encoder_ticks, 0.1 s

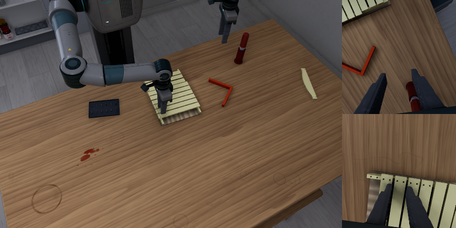R joints 87 14 -91 88 -94 89 -10, 622 -1 44, 0 -2 -100, -99 11 0, 29. L joints 97 69 -76 118 -78 107 -59, 481 401 218, 0 0 -100, -94 34 0, 52. Torso joints 589. Base. Camera 1329 -339 1133, -50 27 -82, 46 89 2
3036,2207,1008,3045,983,3060,1938,29,3152,2833,1185,3391,1161,3264,1379,52,589,0,0,2048

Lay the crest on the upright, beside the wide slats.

3036,2206,1009,3046,984,3060,1938,29,3152,2832,1184,3389,1160,3264,1381,52,589,0,0,2048
